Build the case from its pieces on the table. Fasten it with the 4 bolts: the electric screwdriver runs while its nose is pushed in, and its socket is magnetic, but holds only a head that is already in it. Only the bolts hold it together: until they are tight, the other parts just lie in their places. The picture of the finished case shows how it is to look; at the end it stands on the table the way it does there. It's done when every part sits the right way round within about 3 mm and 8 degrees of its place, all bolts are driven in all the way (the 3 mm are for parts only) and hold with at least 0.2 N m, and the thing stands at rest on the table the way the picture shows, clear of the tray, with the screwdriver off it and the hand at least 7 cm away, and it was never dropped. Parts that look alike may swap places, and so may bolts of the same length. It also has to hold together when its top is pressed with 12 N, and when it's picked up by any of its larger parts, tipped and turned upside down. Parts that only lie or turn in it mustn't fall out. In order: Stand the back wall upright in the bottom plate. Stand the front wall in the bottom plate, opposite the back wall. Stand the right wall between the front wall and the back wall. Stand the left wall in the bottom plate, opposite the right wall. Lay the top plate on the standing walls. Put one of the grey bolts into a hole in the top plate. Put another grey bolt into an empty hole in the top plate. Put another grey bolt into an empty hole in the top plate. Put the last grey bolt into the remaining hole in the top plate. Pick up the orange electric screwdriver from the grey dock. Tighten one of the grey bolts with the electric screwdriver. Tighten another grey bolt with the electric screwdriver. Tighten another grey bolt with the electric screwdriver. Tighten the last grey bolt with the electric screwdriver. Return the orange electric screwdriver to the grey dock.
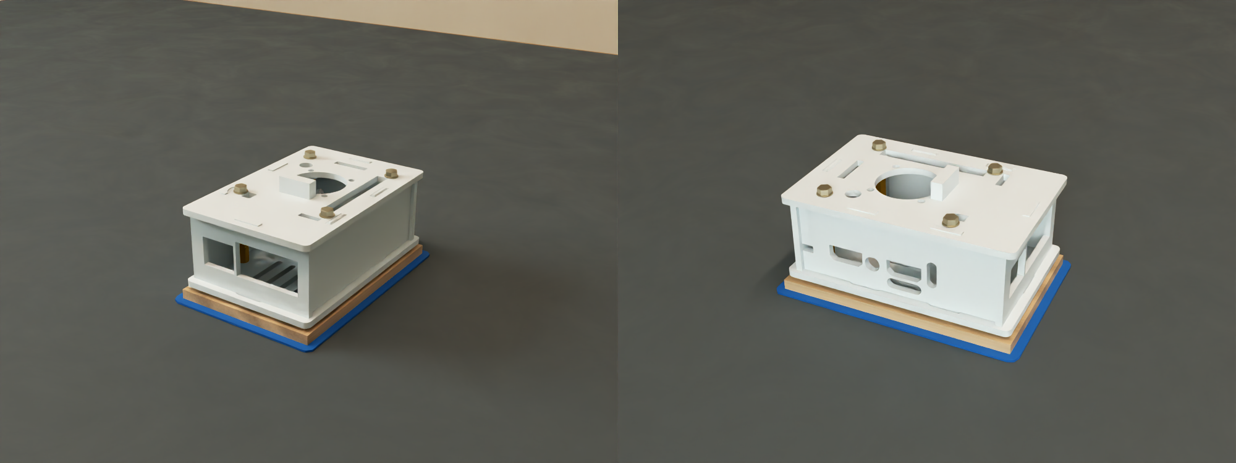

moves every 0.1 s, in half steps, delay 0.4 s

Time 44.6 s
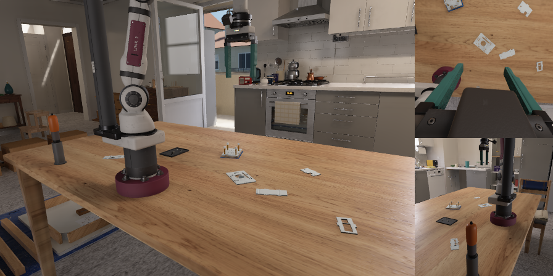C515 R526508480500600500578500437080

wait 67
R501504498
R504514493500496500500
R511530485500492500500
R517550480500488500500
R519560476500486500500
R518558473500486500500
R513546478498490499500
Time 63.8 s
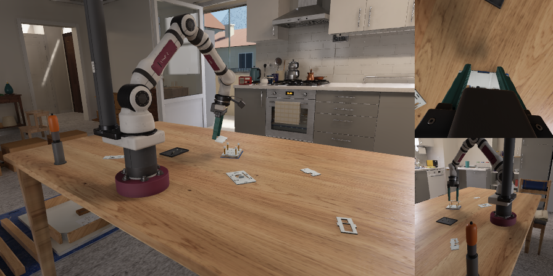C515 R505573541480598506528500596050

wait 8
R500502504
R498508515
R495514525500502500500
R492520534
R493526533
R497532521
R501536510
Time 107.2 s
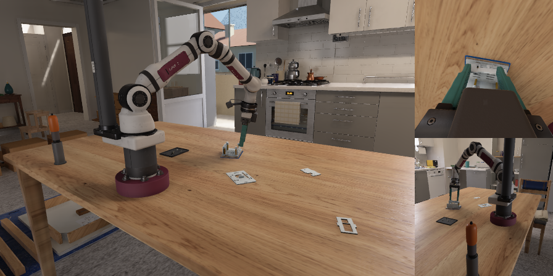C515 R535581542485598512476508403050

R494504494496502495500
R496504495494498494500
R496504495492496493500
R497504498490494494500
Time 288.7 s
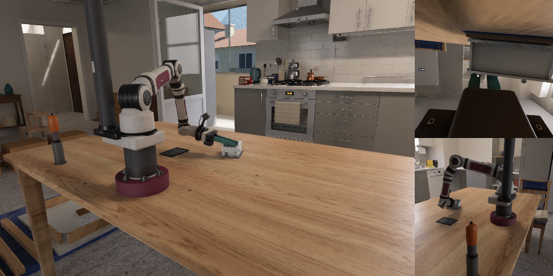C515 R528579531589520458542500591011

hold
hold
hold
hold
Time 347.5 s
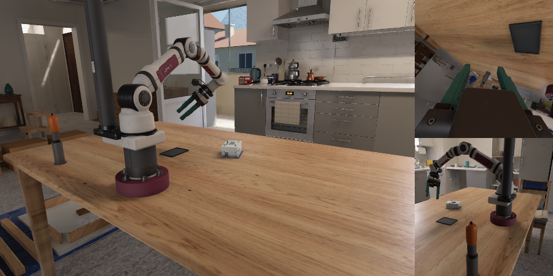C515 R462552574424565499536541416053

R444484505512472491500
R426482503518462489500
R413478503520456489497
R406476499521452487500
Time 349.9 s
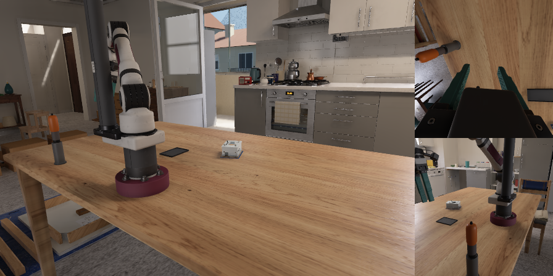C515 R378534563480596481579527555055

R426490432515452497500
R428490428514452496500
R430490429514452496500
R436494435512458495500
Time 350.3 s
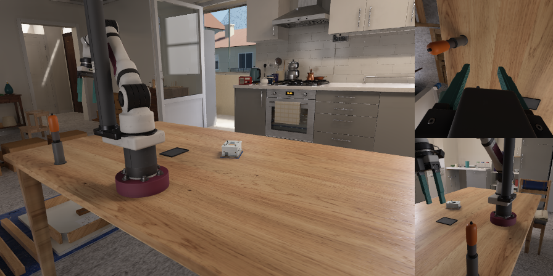C515 R364532553490599487560517578055

R445498443509464496500
R462506457506474497500
R480510475503484499500
R493514489
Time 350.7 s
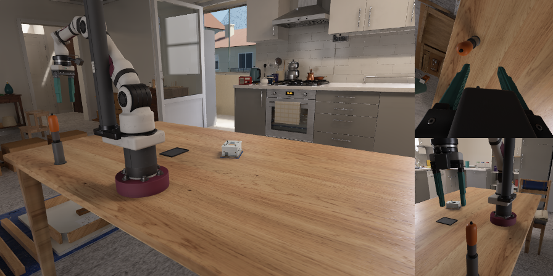C515 R348530538497600495529505596055

R498516496
R499512497500500500500
R500504500
hold
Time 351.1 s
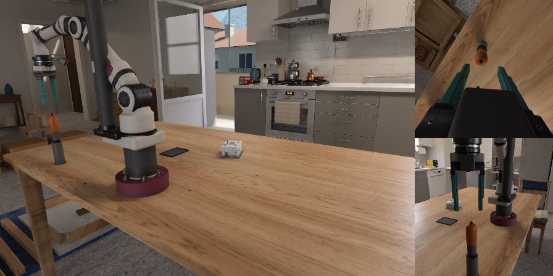C515 R340531528500600501509499600055

hold
hold
hold
hold
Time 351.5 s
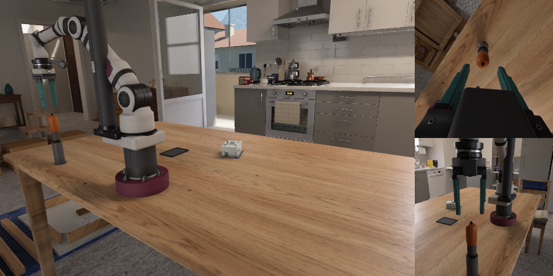C515 R340533528500600501508499600055

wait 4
R500502500
R501510498
R504524498500500500503
R505544496
R505560496500500500492
R502570497
R499572497500500500488
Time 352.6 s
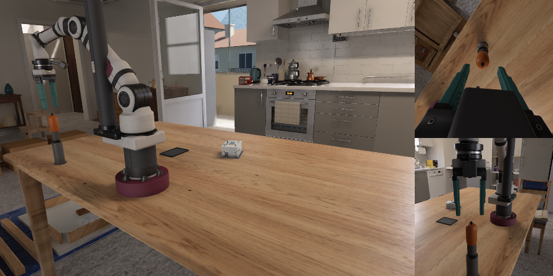C515 R340535528500600501508499600055

R498564499
R500552500
R502538501
R502524501
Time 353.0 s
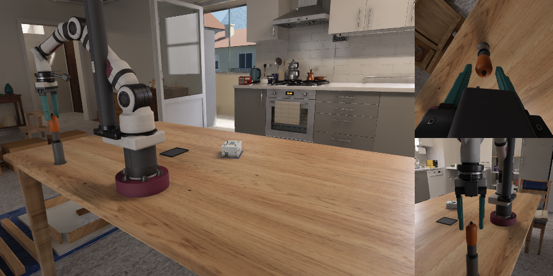C515 R341548527500600500508500600044

R500510500
hold
R500500500500500500460
R500500500500500500460
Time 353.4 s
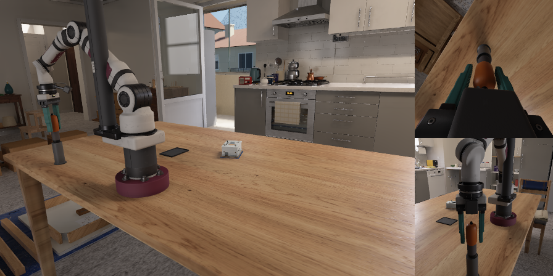C515 R341558527500600500508500600044

R500500500500500500460
R500500500500500500490
R500500500500500500490
R500500500499500502490
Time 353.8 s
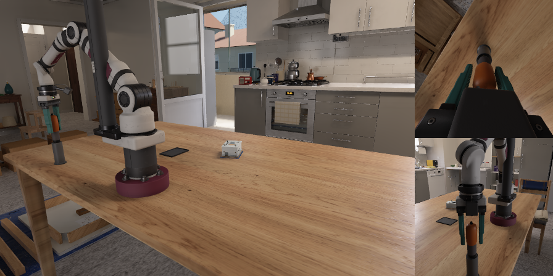C515 R341559527500600500508500600037

hold
R498500499500500500500
hold
hold
hold
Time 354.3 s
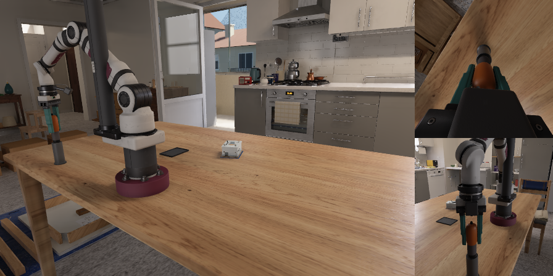C515 R341559527500600500508500600035

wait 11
R500492500
R500480500
R500460500
R501440498
R501426498
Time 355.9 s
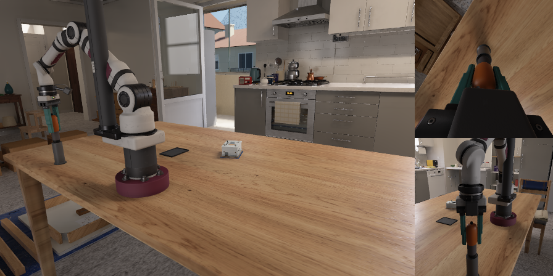C515 R341559527500600501508499600035

R501420498
R501424498
R502430501
R506444506
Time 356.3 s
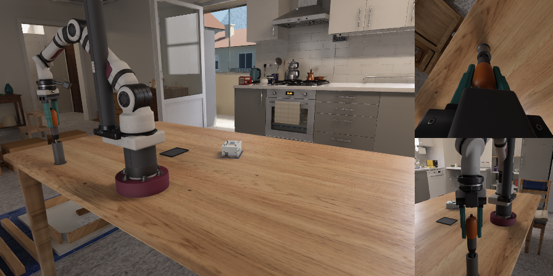C515 R341551527500600500508500600035

R513460510500504500500
R523474516500508500500
R534484525501510498500
R550492534499514497500
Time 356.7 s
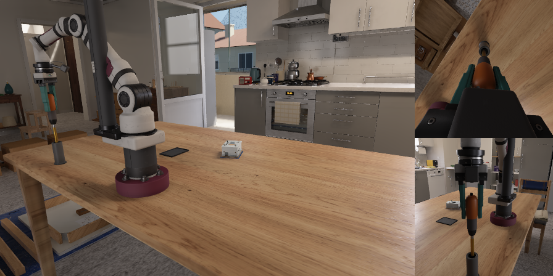C515 R341535527500600500508500600035

R568496542500518500500
R581496547500522500500
R586494550501524498500
R590492548499524497500
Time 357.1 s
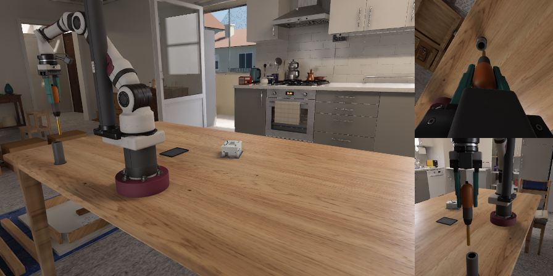C515 R346529530500600501513500599035

R592492544501524498500
R590494541501524498500
R586494536501524498500
R571496525499520497500
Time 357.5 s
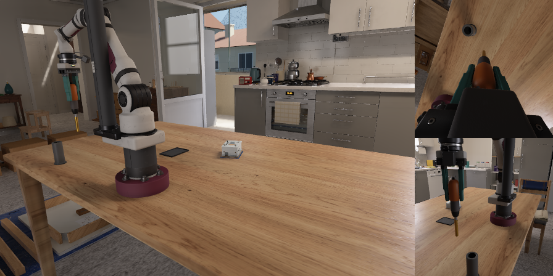C515 R362529540500600500528500596035

R553496517499516497500
R541496512501512498500
R541494512500512500500
R555496513500514500500
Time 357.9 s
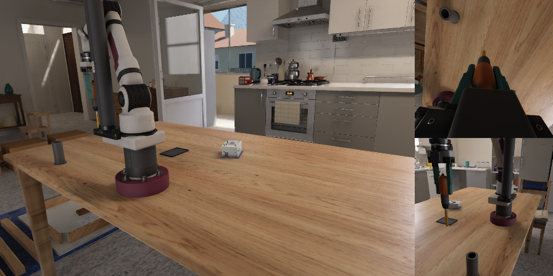C515 R380527548499600500544500590035

R574496515501520498500
R589496517501524498500
R594496517499526497500
R582498515499524497500
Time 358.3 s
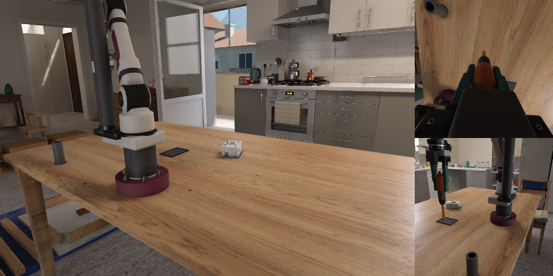C515 R390527551500600500553500585035

R566500510499520497500
R549498508500516500500
R538496506500512500500
R546498504501514498500
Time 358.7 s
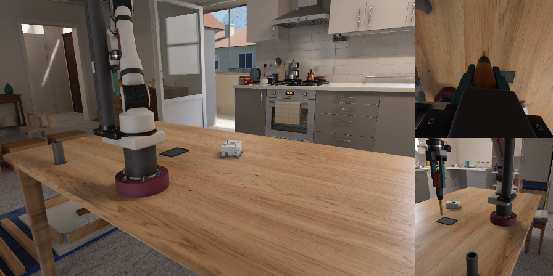C515 R408526555500600500566500575035

R563500502501518498500
R583500500500524500500
R596498498498528499500
R589500498499526497500
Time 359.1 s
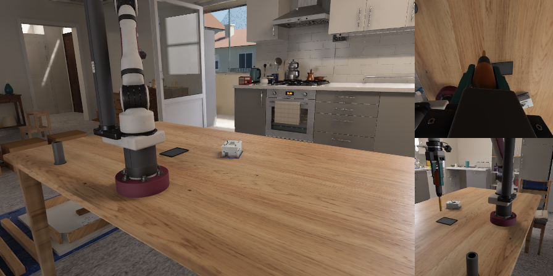C515 R419526557500600500575500567035

R570504499499522497500
R551502500499516497500
R538500499501512498500
R543502497501512498500
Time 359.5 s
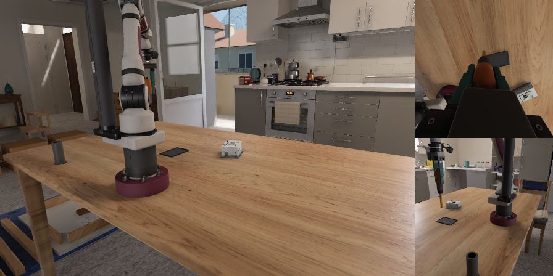C515 R435526557499600500585501553035

R561504494500518500500
R580506489500524500500
R592506484498528499500
R586506483499526497500
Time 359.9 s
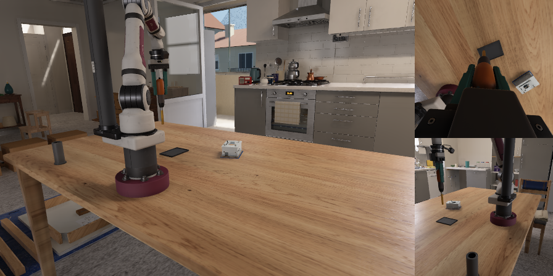C515 R447527557500600500591500542035

R571506486499522497500
R553506489499518497500
R538504490498512499500
R539504488500512500500
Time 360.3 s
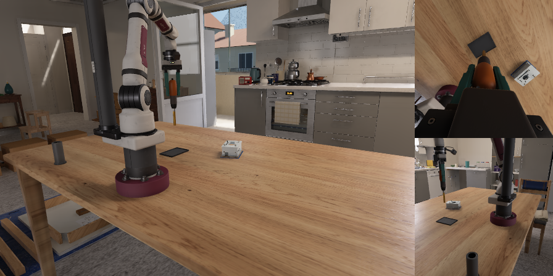C515 R463529555499600500596501527035

R553506484501518498500
R571508477501524498500
R585508469498526499500
R592508465498528499500
